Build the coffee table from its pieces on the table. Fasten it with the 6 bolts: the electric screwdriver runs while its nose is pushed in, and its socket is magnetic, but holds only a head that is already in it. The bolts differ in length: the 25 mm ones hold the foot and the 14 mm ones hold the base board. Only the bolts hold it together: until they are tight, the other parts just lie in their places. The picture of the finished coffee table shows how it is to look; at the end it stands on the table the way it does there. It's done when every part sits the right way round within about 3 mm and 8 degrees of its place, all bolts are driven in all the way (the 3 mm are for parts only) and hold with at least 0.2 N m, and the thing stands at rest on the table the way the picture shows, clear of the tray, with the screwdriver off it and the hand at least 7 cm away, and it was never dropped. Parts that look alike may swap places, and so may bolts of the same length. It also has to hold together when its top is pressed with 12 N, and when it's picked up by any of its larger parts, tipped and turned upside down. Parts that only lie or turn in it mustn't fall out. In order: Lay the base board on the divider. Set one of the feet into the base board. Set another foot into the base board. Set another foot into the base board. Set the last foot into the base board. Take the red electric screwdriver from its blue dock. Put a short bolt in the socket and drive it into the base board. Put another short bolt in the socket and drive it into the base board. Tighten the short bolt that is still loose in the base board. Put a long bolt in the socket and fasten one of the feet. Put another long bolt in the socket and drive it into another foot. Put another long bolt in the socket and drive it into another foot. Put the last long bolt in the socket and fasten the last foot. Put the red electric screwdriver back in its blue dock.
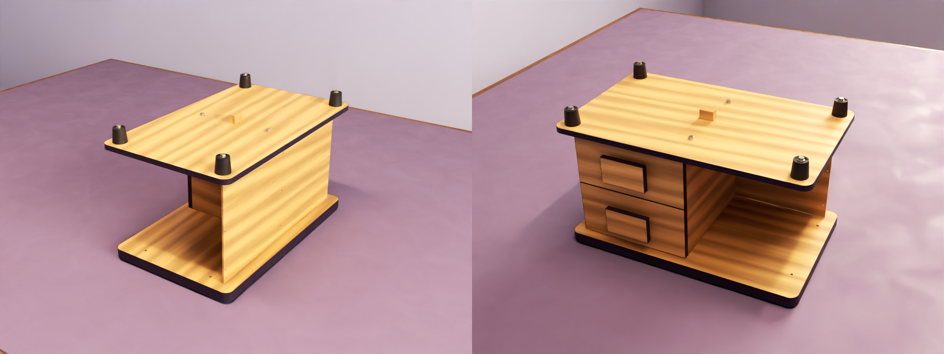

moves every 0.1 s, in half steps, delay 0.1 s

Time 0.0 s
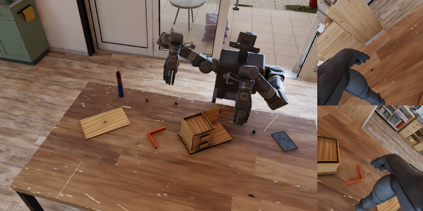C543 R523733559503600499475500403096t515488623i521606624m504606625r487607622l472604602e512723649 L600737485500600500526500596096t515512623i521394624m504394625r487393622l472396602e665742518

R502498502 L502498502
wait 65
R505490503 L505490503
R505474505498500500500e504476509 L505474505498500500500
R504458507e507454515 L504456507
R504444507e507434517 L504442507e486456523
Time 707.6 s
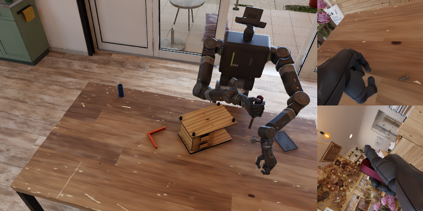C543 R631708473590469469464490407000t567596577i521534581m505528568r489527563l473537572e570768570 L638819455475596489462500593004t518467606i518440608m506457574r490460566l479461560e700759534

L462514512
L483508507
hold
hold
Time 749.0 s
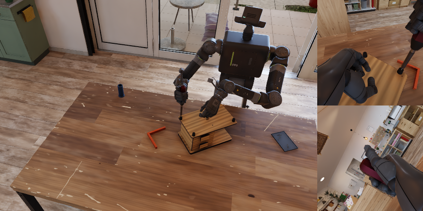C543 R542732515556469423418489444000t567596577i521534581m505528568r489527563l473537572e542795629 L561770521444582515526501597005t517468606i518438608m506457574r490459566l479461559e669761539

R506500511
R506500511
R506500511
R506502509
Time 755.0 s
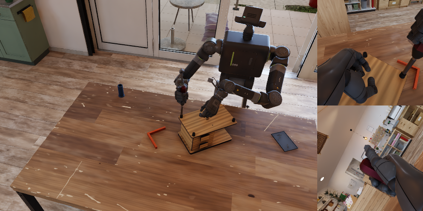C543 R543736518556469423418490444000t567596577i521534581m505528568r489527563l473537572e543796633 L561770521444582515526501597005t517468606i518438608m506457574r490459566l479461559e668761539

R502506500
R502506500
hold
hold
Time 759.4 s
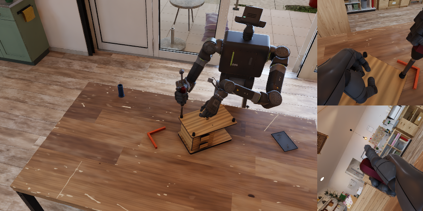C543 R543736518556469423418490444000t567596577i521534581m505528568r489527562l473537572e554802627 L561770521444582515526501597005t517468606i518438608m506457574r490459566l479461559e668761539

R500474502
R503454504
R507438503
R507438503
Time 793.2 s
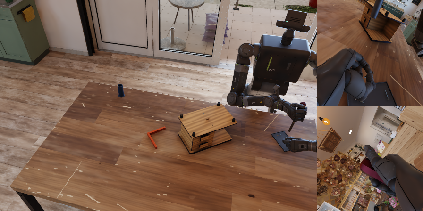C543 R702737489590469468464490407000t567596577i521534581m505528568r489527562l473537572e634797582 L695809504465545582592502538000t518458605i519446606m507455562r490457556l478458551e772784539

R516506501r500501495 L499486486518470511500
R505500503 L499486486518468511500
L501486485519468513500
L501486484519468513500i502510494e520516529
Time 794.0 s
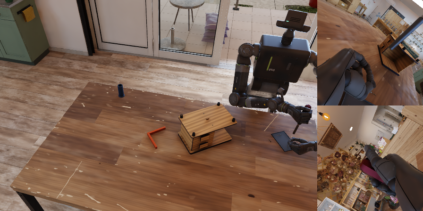C543 R705738489590470469464490407000t567596577i521534581m505528567r489527562l473537572e636797582 L694803497430519569570502571000t519457605i520448606m507455562r490457556l478458551e778790548

Lt501487491
Lt501486491
Li502512492
Li503513492
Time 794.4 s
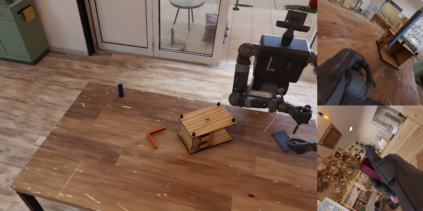C543 R704738489590470469464490407000t567596577i521534581m505528567r489527562l473537572e636797582 L694805499438526574577502564000t519457606i519448607m507455562r490457556l478458551e777789547

hold
Lt501486490
Lt502485490
Li503513491
hold
Li503514491
hold
hold
Lt502486491i503512492
Lt501487491m500500501
Lr500500501
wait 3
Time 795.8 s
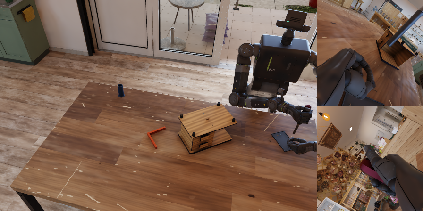C543 R705738489590470469464490407000t567596577i521534581m505528567r489527562l473537572e636797582 L694805499438526574577502564000t518457607i519448608m507455563r490457557l478458551e777789547

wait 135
B499499500
B497493500
B493484500
B489474500
B484464500
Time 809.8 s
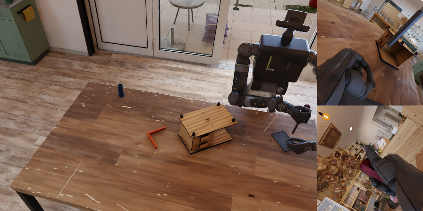C543 R702738491590470469465490407000t567596577i521534581m505528567r489527562l473537572e630797587 L690805502438525574577502564000t518457607i519448608m507455563r490457557l478458551e772789551

B481457500
B478450500
B476445500
B474442500
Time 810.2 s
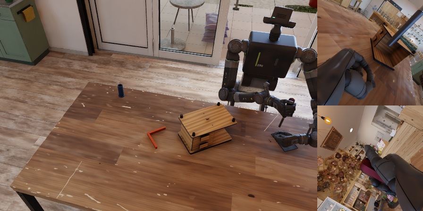C543 R681738508590470469464490407000t567596577i521534581m505528567r489527562l473537572e612797601 L670805518438526574577501564000t518457607i519448608m507455563r490457557l478458551e754789566

B473440500
B473440500
B474442500
B476445500
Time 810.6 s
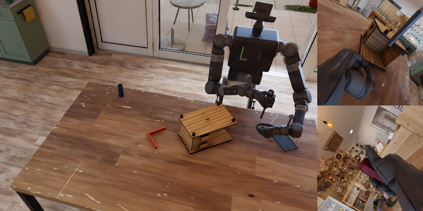C543 R661738524590469469464490407000t567596577i521534581m505528567r489527562l473537572e590797619 L651804534438526574577502564000t518457607i519448608m507455563r490457557l478458551e732789584

B478450500
B481457500
B485464499
B489473500
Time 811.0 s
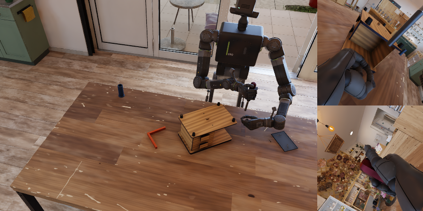C543 R643738539590469469464490407000t567596577i521534581m505528567r489527562l473537572e574797633 L633804549438526574577502564000t518457607i519448608m507455563r490457557l478458551e715789597

B493484500
Ll500501501
hold
hold
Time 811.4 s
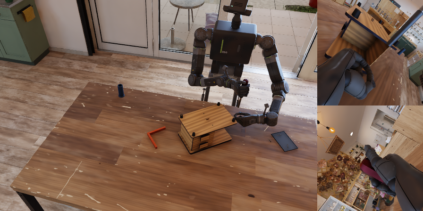C543 R638738543590469469464490407000t567596577i521534581m505528567r489527562l473537572e570797635 L627804553438526574577502564000t518457607i519448608m507455563r490457557l478459552e712789600

hold
hold
hold
hold
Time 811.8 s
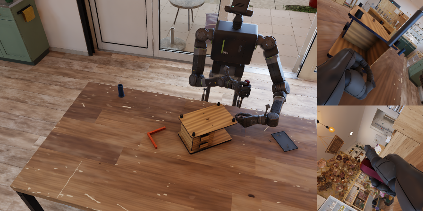C543 R639738542590470469464490407000t567596577i521534581m505528567r489527562l473537572e570797635 L628805552438526574577502564000t518457607i519448608m507455563r490457557l478459552e712789600

hold
hold
hold
hold
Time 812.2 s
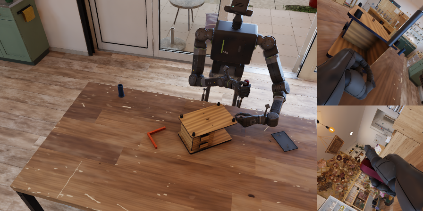C543 R639738542590470469464490407000t567596577i521534581m505528567r489527562l473537572e570797635 L628805552438526574577502564000t518457607i519448608m507455563r490457557l478459552e712789600

hold
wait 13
L503496504500498498500t501488492i502511493m500501501
L510494510497490496500t500495495i501504496m500500502r500501502l501500502
L518492517495482495500t499505498i499496499m500501507r500502506l501501503
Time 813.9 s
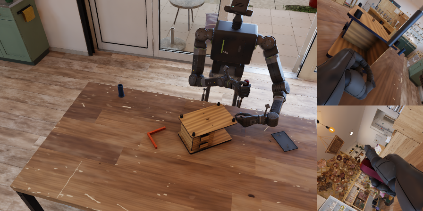C543 R639738542590470469464490407000t567596577i521534581m505528567r489527562l473537572e570797635 L629804553437526573576501565000t519457607i519448608m507455564r490457557l478459552e714789601

L527488525493472493500t499510500i499491500r500504506l501502506
L533486530492466491500r500501506
L533488532492464489500i499495501m499500502r500500504l500501504
L533488530492464489500t500502500m499500504r500500502
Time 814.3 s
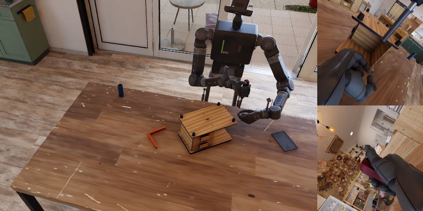C543 R639738542590470469464490407000t567596577i521534581m505528567r489527562l473537571e570797635 L634803557425534557561501579002t518466606i518440608m507456570r490460564l479461558e729789614

L532488528494464489500m500501503r500500501
L529490525494464489500m500500502
L529492523495464487500m500500501
L527492521495466487500
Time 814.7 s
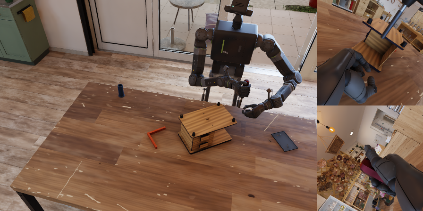C543 R639738542590470469464490407000t567596577i521534581m505528567r489527562l473537572e570797635 L640802561416543534538501592003t518467606i518439608m506457573r490460566l479461559e744781625

L525492522496466489500
L520492520498466488500
L520492516498466488500
L523496512499464486500
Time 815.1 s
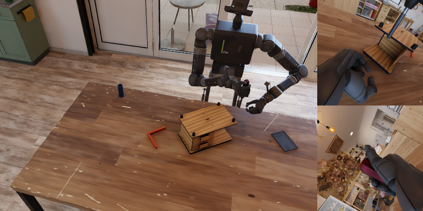C543 R639738542590470469464490407000t567596577i521534581m505528567r489527562l473537572e570797635 L646800564415551512515501599003t518467606i518439608m506457574r490460566l479461559e748780636

L526498507499462486500
L525500503501462485500
L525502501503462485500
L522504500503462485500
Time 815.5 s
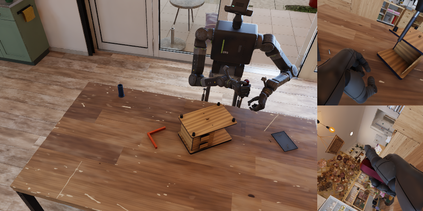C543 R639738542590470469464490407000t567596577i521534581m505528567r489527562l473537572e570797635 L652800565421560487485502599003t518467606i518439608m506457574r490460566l479461559e737791651

L522506498504464487500
L522506496506464487500e436538527
L519506494507464486500
L517506493507464486500
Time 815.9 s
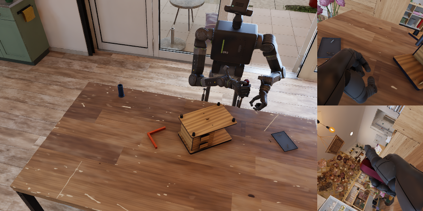C543 R639738542590470469464490407000t567596577i521534581m505528567r489527562l473537572e570797635 L656801564431567472463501593003t518467606i518439608m506457574r490460566l479461559e724800658

L514508489507464486500
L514508487508464488500
L513508485508464488500
L513510485510464488500e440520477
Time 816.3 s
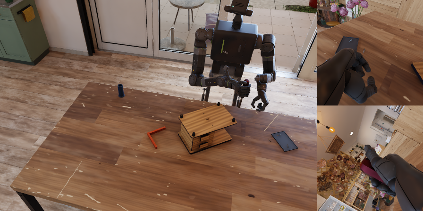C543 R639738542590470469464490407000t567596577i521534581m505528567r489527562l473537572e570797635 L661803561446574459441501580003t518467606i518439608m506457574r490460566l479461559e709806658

L513512481510464490500e457514460
L514510477511464492500e471510449
L513512475511464492500e476508440
L513512475511466492500e479504435
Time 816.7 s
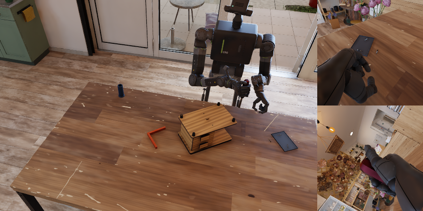C543 R639738542590470469464490407000t567596577i521534581m505528567r489527562l473537572e570797635 L664806556463580453422500562003t518467606i518439608m506457574r490460566l479461559e702808649

L513512473513466491500e480500433
L515512471513464491500e474496432
L514514469513464493500
L512516467513464495500
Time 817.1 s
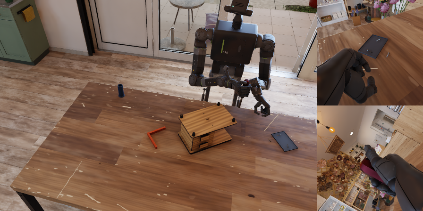C543 R639738542590469469464490407000t567596577i521534581m505528567r489527562l473537572e570797635 L668809550480586452408501540003t518467606i518439608m506457574r490460566l479461559e696808635

L511516463514464497500
L510518459514464497500
L510518457514466497500
L512520457514466497500e459480439
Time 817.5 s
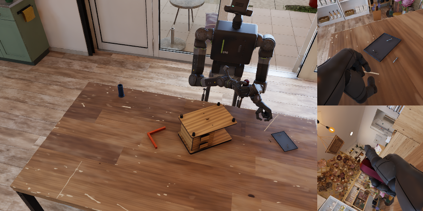C543 R639738542590470469464490407000t567596577i521534581m505528567r489527562l473537572e570797635 L671814541494590458401500515003t518467606i518439608m506457574r490460566l479461559e684806624

L511520455512464500500
L511520453512464500500
L509522451513464502500
L507520456513468502500
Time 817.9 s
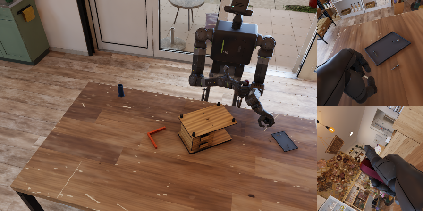C543 R639738542590470469464490407000t567596577i521534581m505528567r489527562l473537572e570797635 L674819531504594467401501489003t518467606i518439608m506457574r490460566l479461559e676800611

L505516464509474502500
L504510479506482501500
hold
L500498500
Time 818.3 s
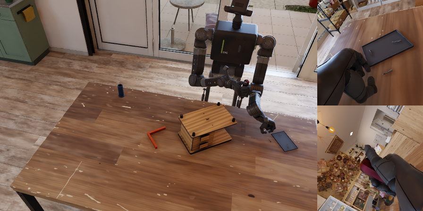C543 R639738542590470469464490407000t567596577i521534581m505528567r489527562l473537572e570797635 L675823525509596474404501473003t518467606i518439608m506457574r490460566l479461559e671795603

hold
hold
hold
hold
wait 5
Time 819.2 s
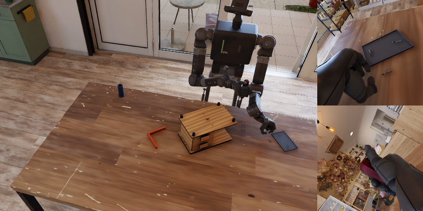C543 R639738542590470469464490407000t567596577i521534581m505528567r489527562l473537572e570797635 L675823525508596474404501473003t518467606i518439608m506457574r490460566l479461559e671795603

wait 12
L502498498t500501500i500499500
L504500489
L506504476500502500500
L507508464500504500500
L508510460498504500500
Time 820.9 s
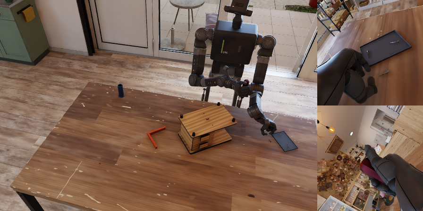C543 R639738542590470469464490407000t567596577i521534581m505528567r489527562l473537572e570797635 L676824521508596474404501474005t518467606i518438608m506457574r490460566l479461559e671792600

L508514468498504500500
L504516481
L502516491
L500512498
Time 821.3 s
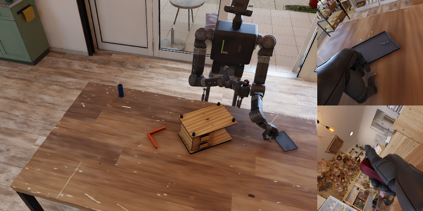C543 R639738542590470469464490407000t567596577i521534581m505528567r489527562l473537572e570797635 L678827515507596473403501476005t518467606i518438608m506457574r490460566l479461559e672790597

hold
hold
hold
hold
hold
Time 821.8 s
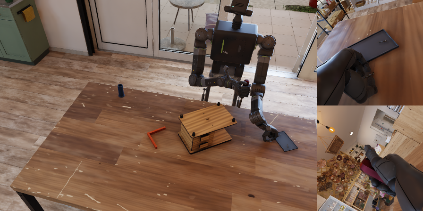C543 R639738542590470469464490407000t567596577i521534581m505528567r489527562l473537572e570797635 L678829515507596473403501476005t518467606i518438608m506457574r490460566l479461559e672790597

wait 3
L498500502
L498502502
L500502502
L500502502
L500502502
L500504502
